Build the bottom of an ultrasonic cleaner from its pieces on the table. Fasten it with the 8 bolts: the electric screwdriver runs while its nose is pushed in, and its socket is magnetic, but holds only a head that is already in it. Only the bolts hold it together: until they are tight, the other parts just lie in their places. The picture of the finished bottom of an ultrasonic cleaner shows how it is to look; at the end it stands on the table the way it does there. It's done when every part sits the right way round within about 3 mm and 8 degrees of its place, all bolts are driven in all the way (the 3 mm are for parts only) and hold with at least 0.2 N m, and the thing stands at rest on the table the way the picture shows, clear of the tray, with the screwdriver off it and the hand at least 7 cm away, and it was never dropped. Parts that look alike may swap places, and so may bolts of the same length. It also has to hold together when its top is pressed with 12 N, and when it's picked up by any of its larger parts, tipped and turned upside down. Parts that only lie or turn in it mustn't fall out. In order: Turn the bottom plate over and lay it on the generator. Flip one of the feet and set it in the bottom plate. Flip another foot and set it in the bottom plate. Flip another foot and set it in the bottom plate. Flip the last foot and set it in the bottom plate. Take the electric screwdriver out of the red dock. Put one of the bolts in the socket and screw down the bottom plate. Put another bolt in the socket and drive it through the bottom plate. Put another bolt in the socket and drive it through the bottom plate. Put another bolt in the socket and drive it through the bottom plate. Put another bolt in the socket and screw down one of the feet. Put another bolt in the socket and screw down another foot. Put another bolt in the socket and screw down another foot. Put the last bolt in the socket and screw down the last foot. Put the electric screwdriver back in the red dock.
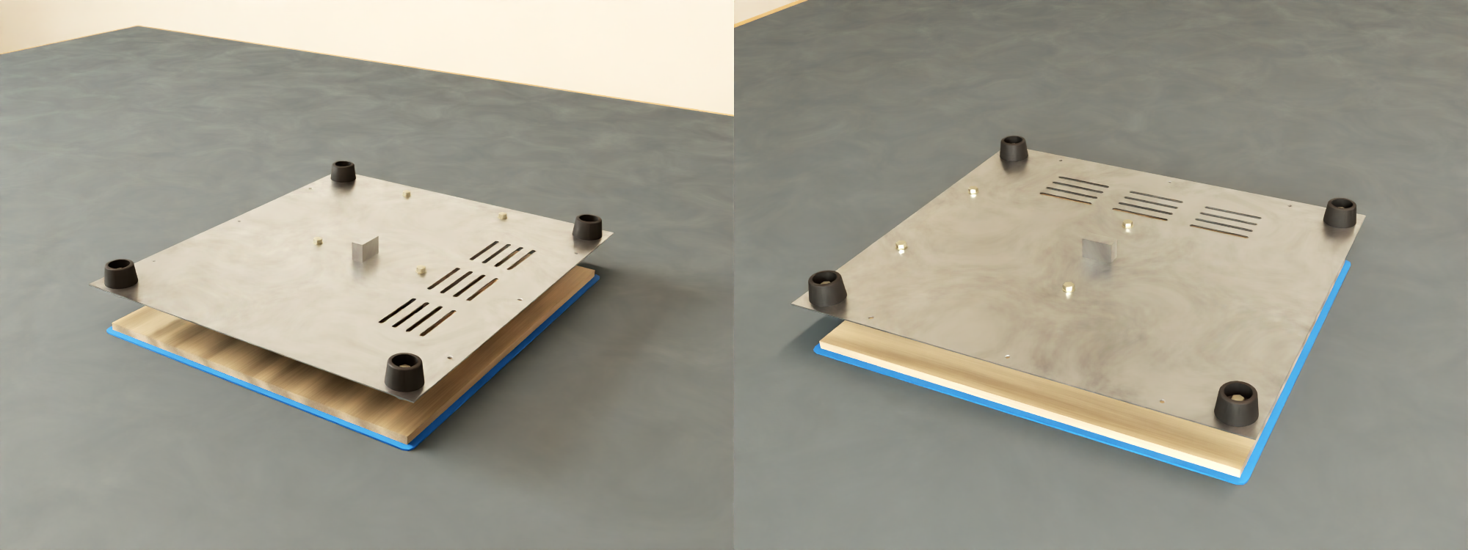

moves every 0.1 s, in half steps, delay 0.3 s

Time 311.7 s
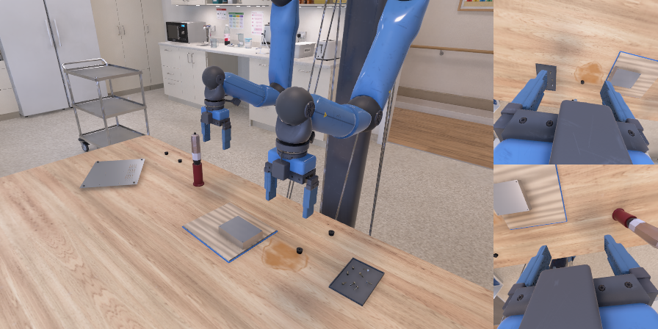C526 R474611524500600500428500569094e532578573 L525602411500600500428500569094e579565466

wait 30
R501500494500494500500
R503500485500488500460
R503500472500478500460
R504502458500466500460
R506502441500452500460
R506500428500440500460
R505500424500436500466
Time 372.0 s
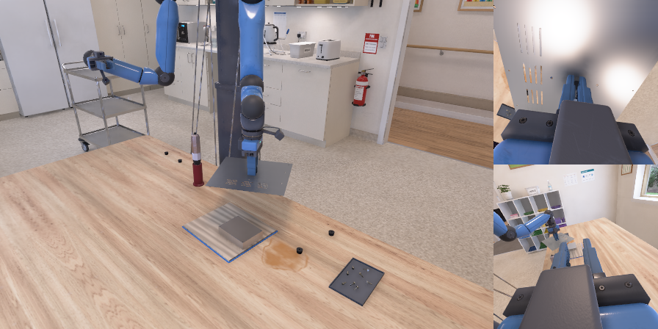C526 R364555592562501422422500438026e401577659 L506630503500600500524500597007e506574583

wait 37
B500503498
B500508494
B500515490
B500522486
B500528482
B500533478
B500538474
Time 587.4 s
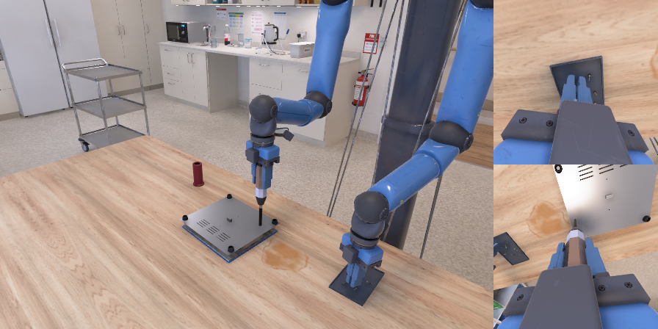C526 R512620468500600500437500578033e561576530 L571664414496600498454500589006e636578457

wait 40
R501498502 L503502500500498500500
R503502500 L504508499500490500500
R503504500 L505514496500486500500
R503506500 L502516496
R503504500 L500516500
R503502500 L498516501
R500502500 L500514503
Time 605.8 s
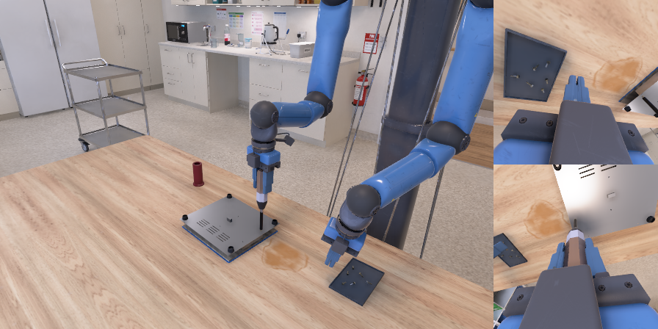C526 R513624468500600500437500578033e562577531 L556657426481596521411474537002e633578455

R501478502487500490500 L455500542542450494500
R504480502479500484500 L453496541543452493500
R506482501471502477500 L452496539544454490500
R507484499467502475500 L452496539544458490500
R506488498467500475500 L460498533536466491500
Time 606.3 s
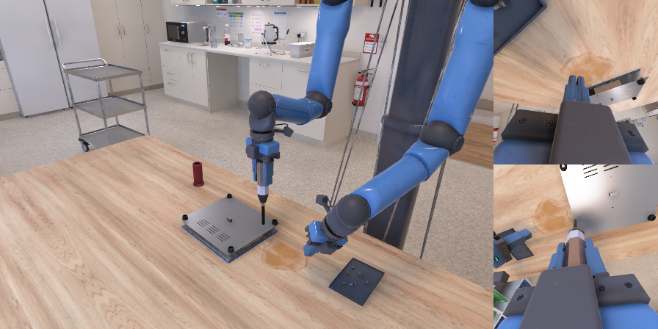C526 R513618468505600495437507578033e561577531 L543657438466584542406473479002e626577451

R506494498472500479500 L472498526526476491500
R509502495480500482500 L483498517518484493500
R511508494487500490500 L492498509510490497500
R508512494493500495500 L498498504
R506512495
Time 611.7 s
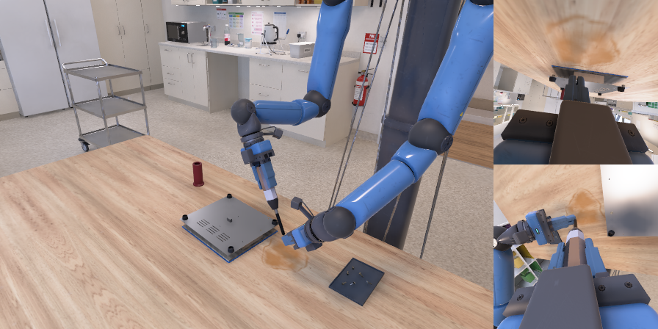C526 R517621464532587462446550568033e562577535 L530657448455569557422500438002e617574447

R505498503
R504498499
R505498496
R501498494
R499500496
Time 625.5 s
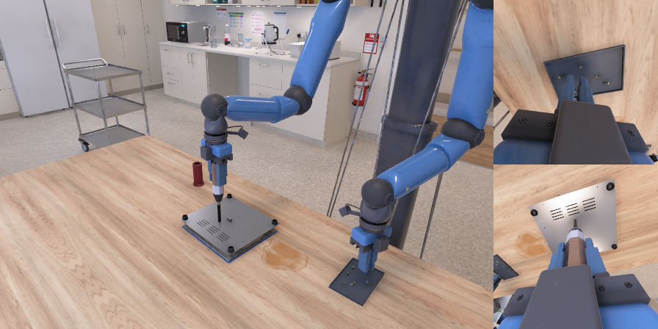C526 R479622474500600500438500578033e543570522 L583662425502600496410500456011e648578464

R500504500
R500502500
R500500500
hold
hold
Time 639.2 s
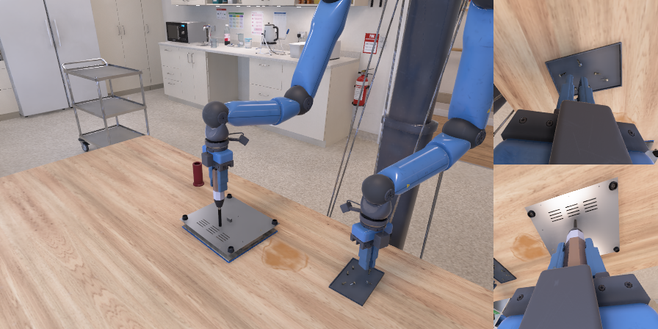C526 R479626474500600500438500578033e543571522 L583658425502600496407500464014e649577465

L507496505500564500500
L507500505500566500505
L508502504500566500500
L505506503500560500500
L503510503500552500500
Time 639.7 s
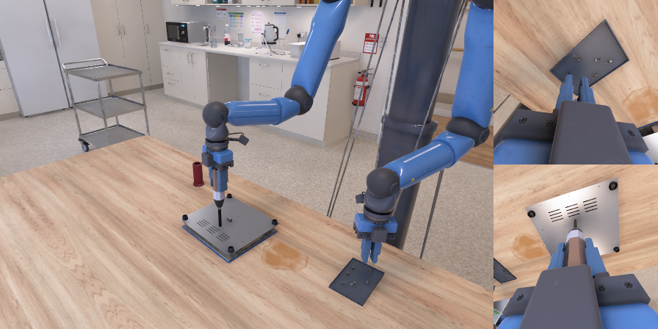C526 R479626474500600500438500578033e543571522 L584656426499600495401500517009e653577467

L503518503500538500500
L504522502500526500500
L501524502500514500500
L501524502499506498500
L500518500
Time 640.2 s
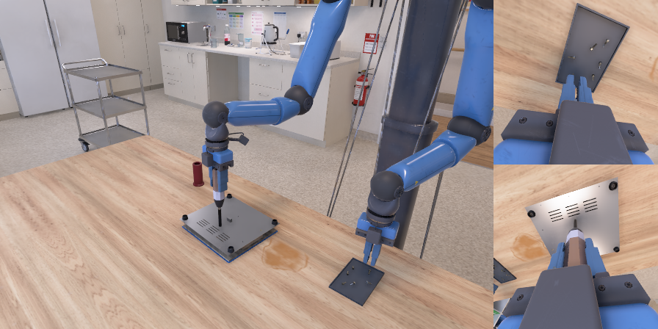C526 R479626474500600500438500578033e543571522 L586659427497600496417500556009e654577467

L500510500500500500500
hold
hold
hold
hold
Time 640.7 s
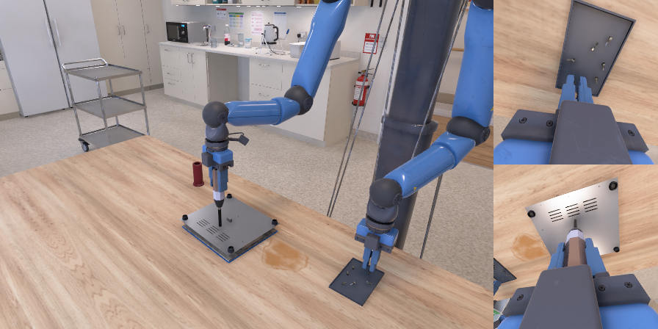C526 R479626474500600500438500578033e543571522 L586663427497600496420500560009e653577467

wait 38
L500506500
L500514500
L500518500
L500518500
L502516499
L502514499
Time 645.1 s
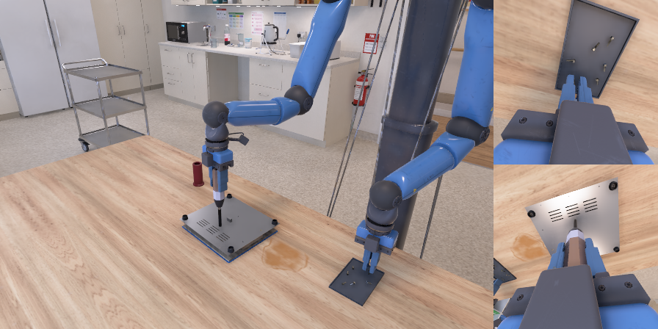C526 R479626474500600500438500578033e543571522 L586666427497600496420500559009e652577466

L500512500
L498510501
L498508501
hold
L499502498
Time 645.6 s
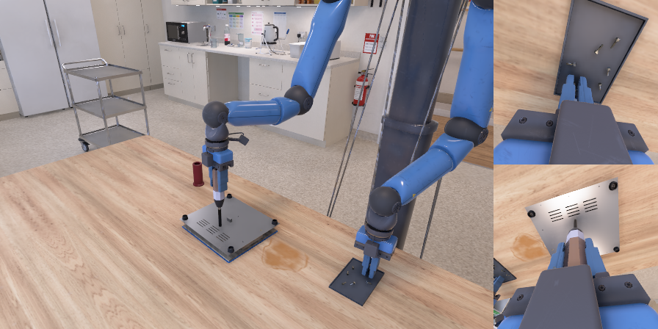C526 R479626474500600500438500578033e543571522 L586670427497600496420500559009e651577466

hold
hold
hold
hold
hold
L499502498500500500491
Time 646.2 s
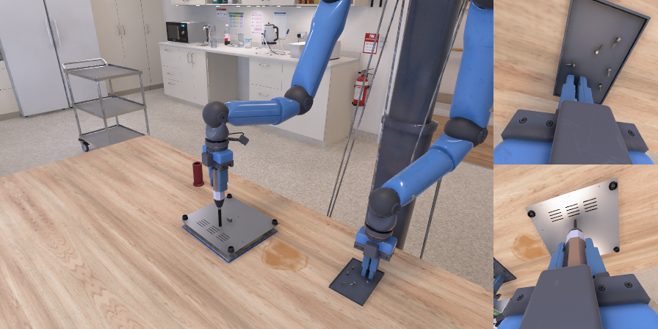C526 R479626474500600500438500578033e543571522 L586670427497600496420500559009e651577466

hold
L498500501
hold
L499500498
hold
hold
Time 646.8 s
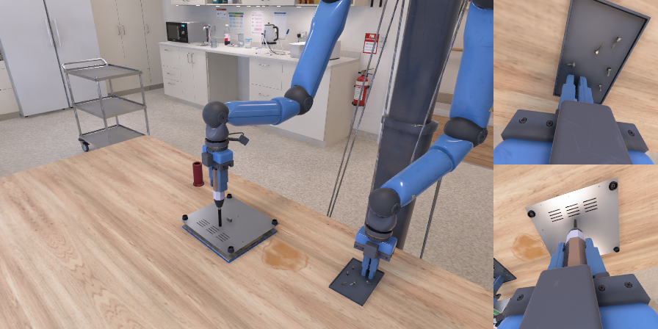C526 R479626474500600500438500578033e543571522 L586670427497600496420500559007e651577466

hold
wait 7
L499496498
L499492498
L500486500
L501478502
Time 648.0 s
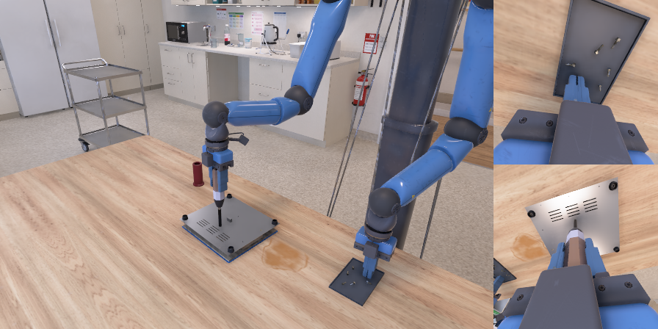C526 R479626474500600500438500578033e543571522 L586670427497600496420500559002e651577466

L501472502
L501468502
L500468500
L498470501
L498474501
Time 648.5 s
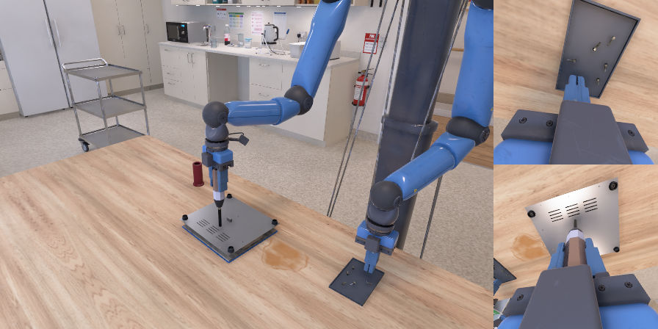C526 R479626474500600500438500578033e543571522 L586663427497600496420500559002e653577467

L497480500
L497486500
L497490500
hold
hold
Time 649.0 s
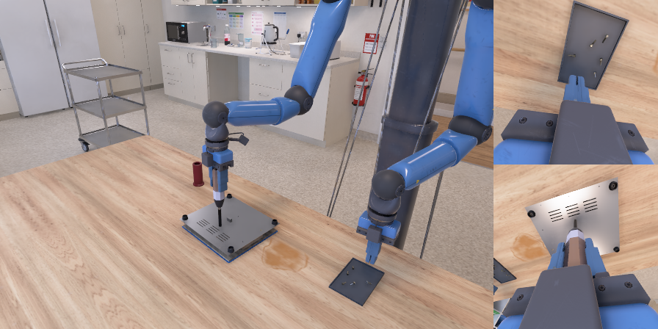C526 R479626474500600500438500578033e543571522 L586657428497600496420500559002e655576468

hold
L499500498
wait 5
L496500501501498502500
L490502503504494502500
R500502500 L479502506508486504500
R501500502 L465502511514478507500
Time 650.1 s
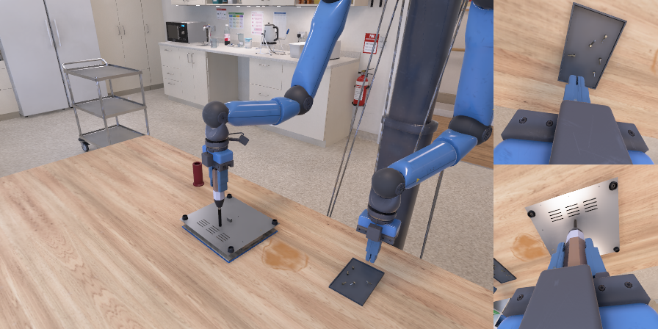C526 R479626474500600500438500578033e543571522 L586656428497600497419499559002e655576468

R501496502 L451502516519468510500
R501490502 L439500524526460513500
R498482501 L430500529531454513500
R498472501 L424500531536452512500
R506470501499500498500 L423500532539450510500
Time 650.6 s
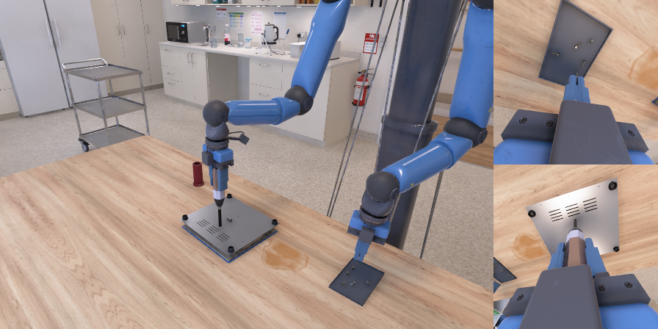C526 R479626474500600500438500578033e544571522 L575657431489599510408486536002e648578465

R517470496495500497500 L422498531541450505500
R531472493491500492500 L419498527542452504500
R545476489486500489500 L418500526544454503500
R563478485479500484500 L421500526546456499500
R580480481475500479500 L425496528544458497500
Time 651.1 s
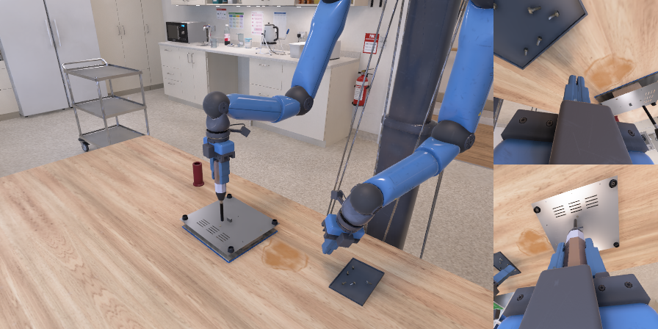C526 R483618474503600496438505578033e545571523 L553657439471589535404476483002e635578457

R589486479471500477500 L433494526540464495500
R589492482470500476500 L445496522535470495500
R578498485474500477500 L459496516526478497500
R567504484478500482500 L475498510517486499500
R553510485484500487500 L487500506510492500500
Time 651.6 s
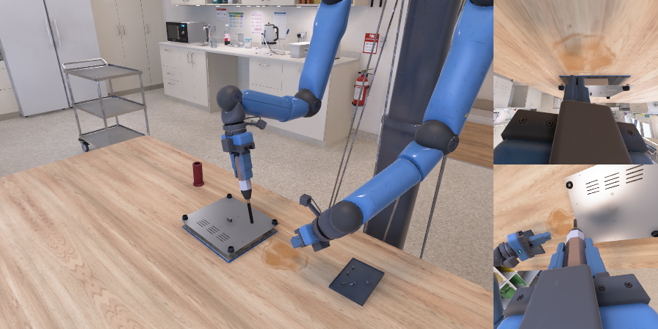C526 R501615469520595475441531574033e552575529 L535657446459574553416492446002e622576450

R534514488491500492500
R518512490
R508510494
R503504497
R502500499 L500496500
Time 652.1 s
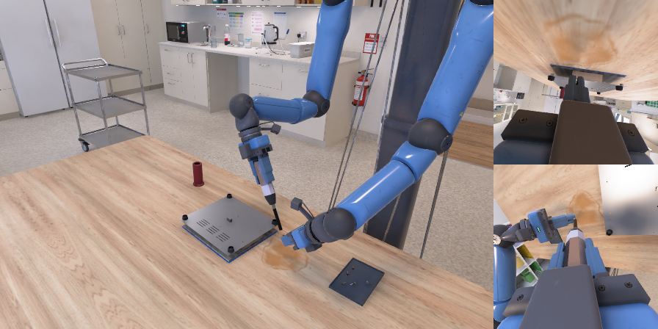C526 R516618465531587462446549568033e561577535 L529656448454568557422500437002e616574447

hold
hold
L503500500
hold
hold
hold
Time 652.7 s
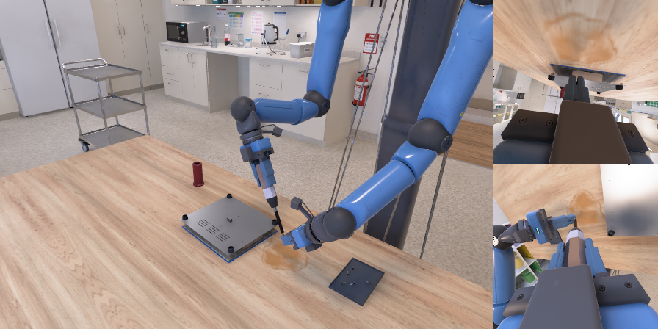C526 R516619464531587462446549568033e561577535 L529656448454568557422500437002e616574447

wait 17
R502500499
R502502499
R502502499
R503504497
hold
hold
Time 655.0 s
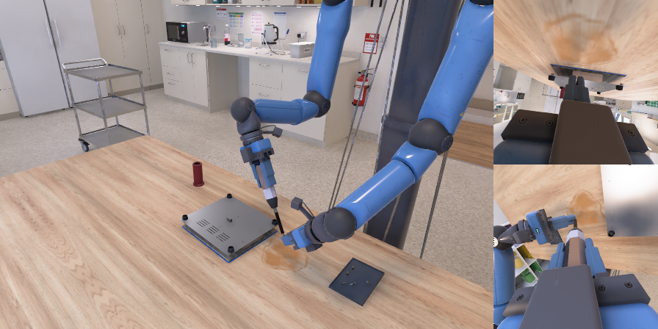C526 R516619464531587462446549568033e561577535 L530656447454568557422500437002e617574447

R500500500
hold
hold
R502498499
R500498497
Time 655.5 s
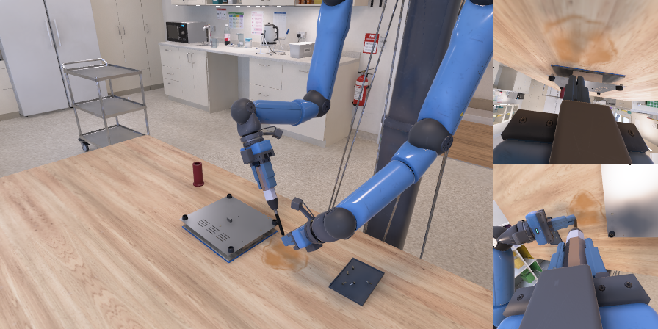C526 R517620464531587462446549568033e561577535 L530656447454568557422500437002e617574447

R499500496
R499502498497500500500
hold
R501502502
R503502503
R505500503
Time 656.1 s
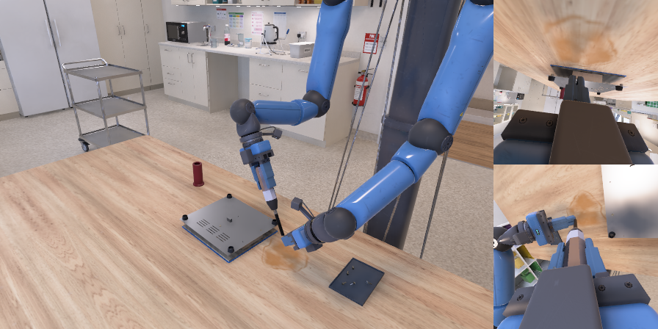C526 R516620463531587462446550568033e561577535 L530656447454568557422500437002e617574447

R507498502
R507498499
R506498498
R502498496
R499500496 L498498501
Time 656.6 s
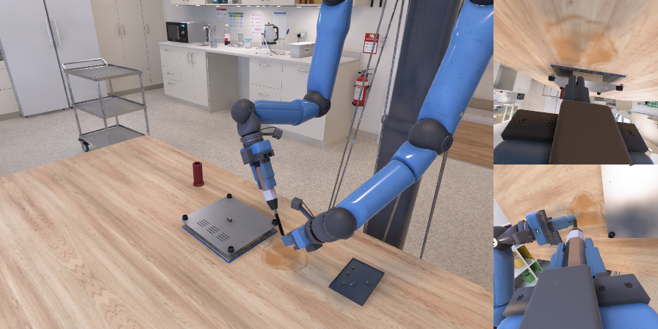C526 R517620464531587461446550568033e562577536 L530656448454568557422500438002e617574447

R500502497
R503504500
R506508498
R508510494
R506506492
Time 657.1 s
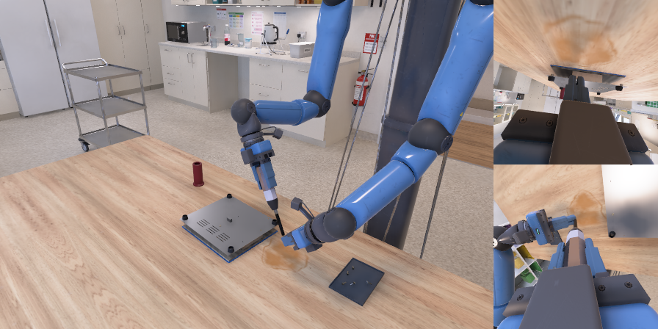C526 R517620463531587462446550568033e562577535 L529657447454568557422500437002e616574447

R505502493
R503500495
R502498499
hold
hold
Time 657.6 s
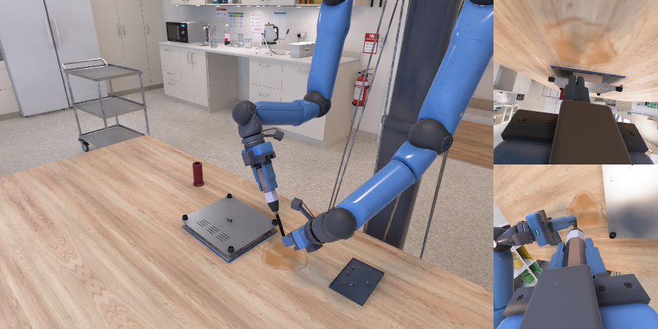C526 R517621462531587461446549568033e562577535 L530657447455569557422500437001e616574447

hold
L498496501
L498494501
L498496501
L498496501
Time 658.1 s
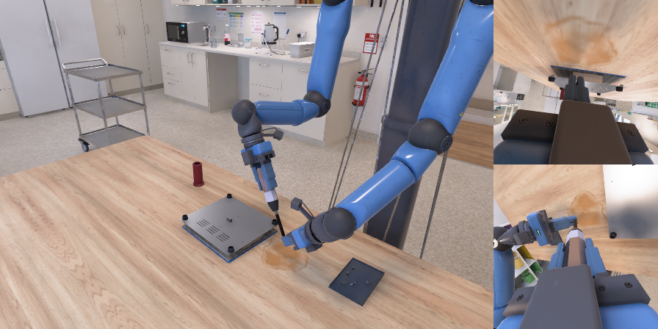C526 R517621463531587461446550568033e562577535 L530657447455569557422500438002e616574447

hold
hold
R504502499
hold
hold
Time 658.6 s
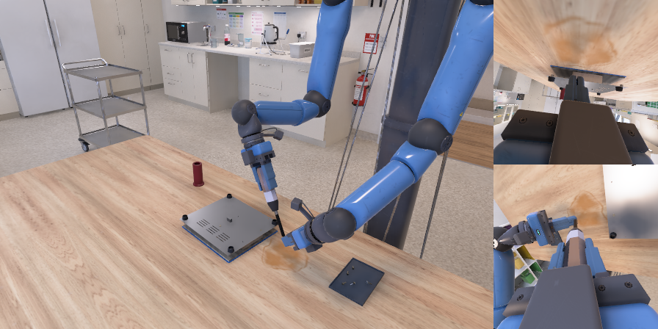C526 R517621463531587461446549568033e562577535 L530657447455569557422500438001e616574447

hold
hold
hold
hold
hold
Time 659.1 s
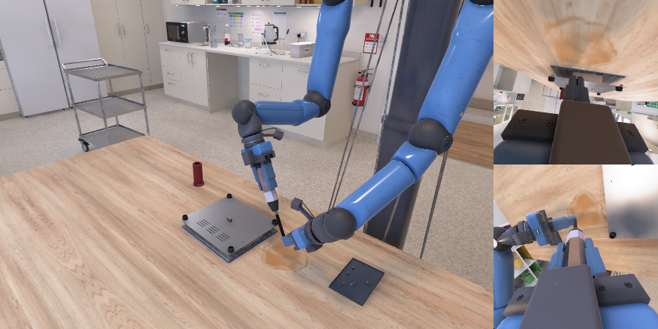C526 R517621463531587462446549568033e562577535 L530657447454569557422500437001e616574447

hold
hold
hold
R503498500
R501494502
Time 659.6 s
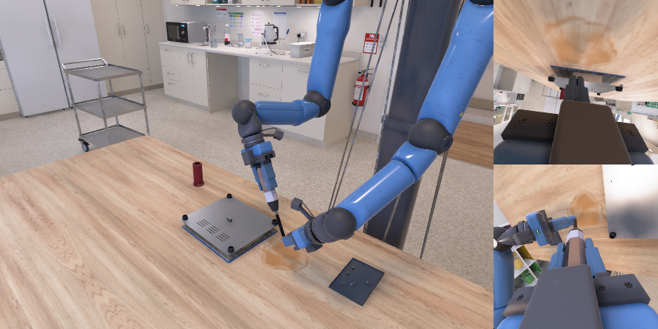C526 R517621463531587461446549568033e562577535 L530657447454569557422500437001e616574447

R500494503
R498492504
R497490505
R495488507
R495490507
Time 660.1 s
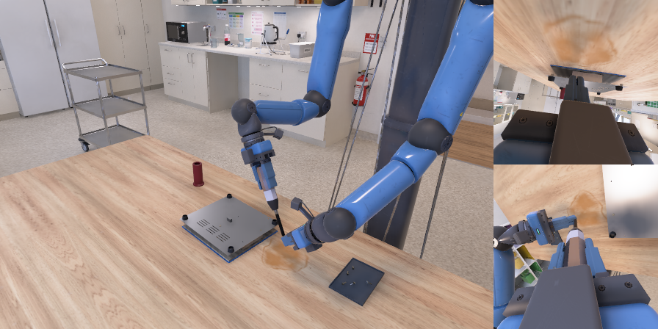C526 R517620463531587461446550568033e562577535 L529656447454568557422500437001e616574447

R498492504
hold
hold
R500496500
hold
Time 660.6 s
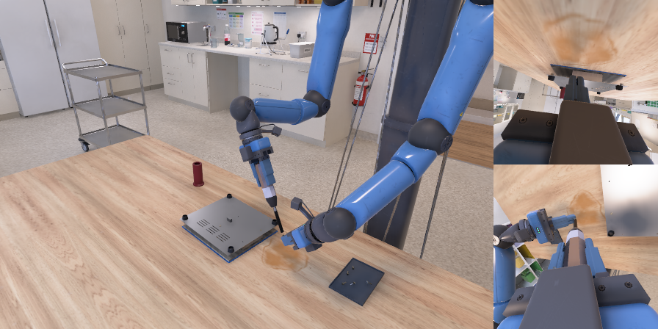C526 R516618465531587461446550568033e561577535 L529656447454568557422500437001e616574447

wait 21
R501498502
R503504500
R502508499
R502506499
R502502499
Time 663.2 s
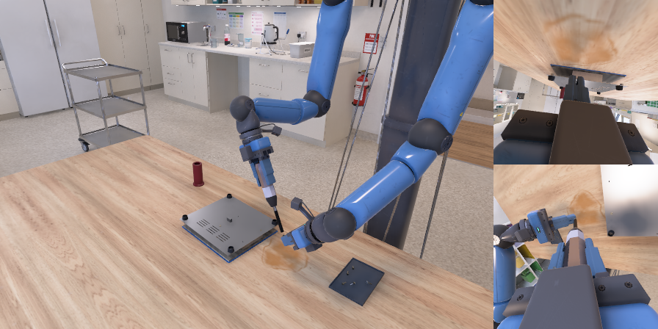C526 R516618465531587461446550568033e561577535 L529656447454568557422500437002e616574447

R504502499
hold
R502500499
hold
R499498498
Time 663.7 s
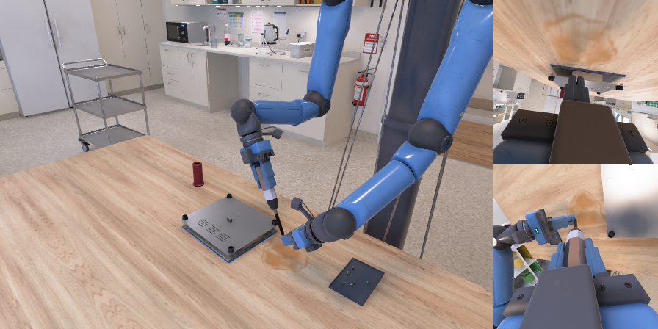C526 R517620464531587461446550568033e562577535 L529656447454568557422500437002e616574447

R497500500
R498500501
R500502503
R503502503
R505500503
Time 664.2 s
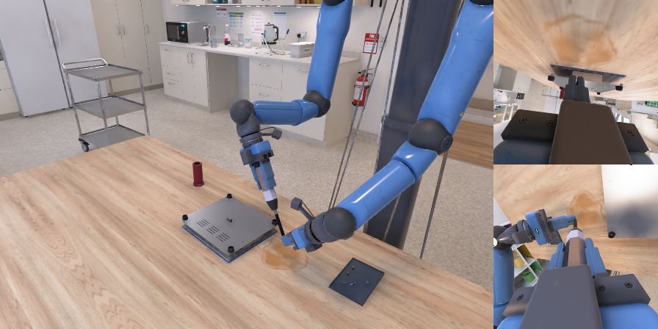C526 R516621464532586461446550567033e561577535 L529656447454568557422500437002e616574447

R506500501
R506500498
R502500496 L500496500
hold
R497500497
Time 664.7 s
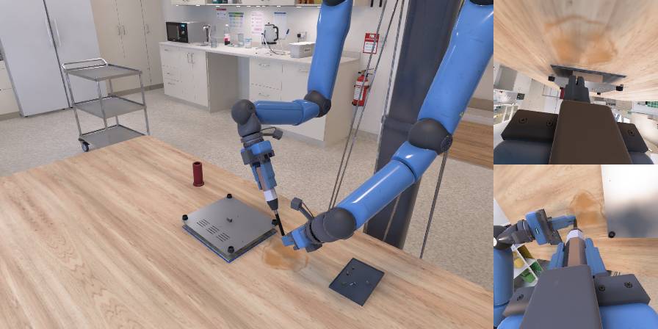C526 R517621464531587461446550568033e562577536 L530657448454568557422500438002e616574447

R496500498
R496502501
R500502503
R503502500
R506504498
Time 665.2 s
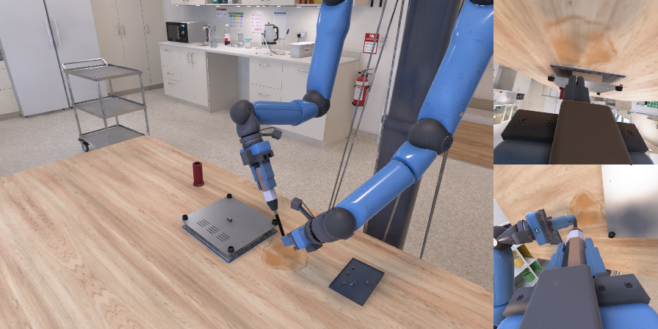C526 R516621464532586461446551567033e561577535 L529657447454568557422500437002e616574447

R506506495
R506508492
R506504492
R506500495
R504496499
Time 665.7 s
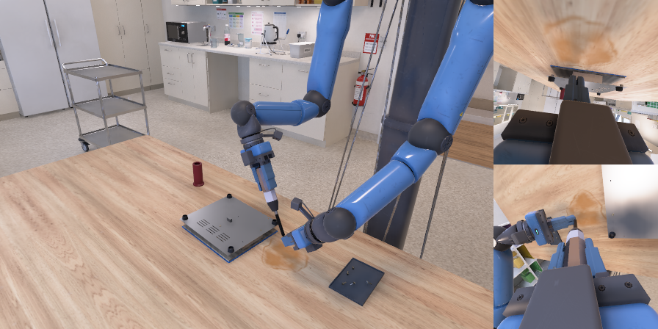C526 R517622463532587461446550568033e561577535 L530657447455569557422500437001e616574447

R504494502
hold
hold
hold
hold
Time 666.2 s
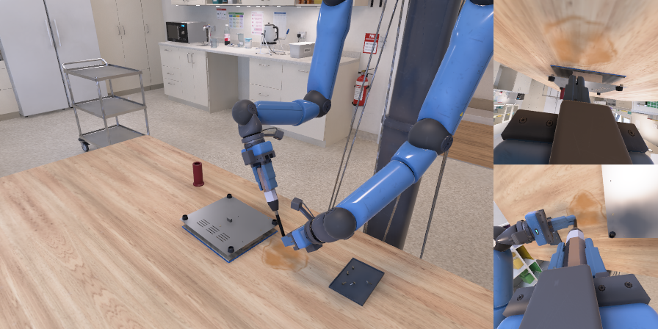C526 R517621463531587462446549568033e562577535 L530656447454568557422500438002e616574447

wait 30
L498498501500500500515
L498498501500500500512
R502498499
hold
hold
R500496500
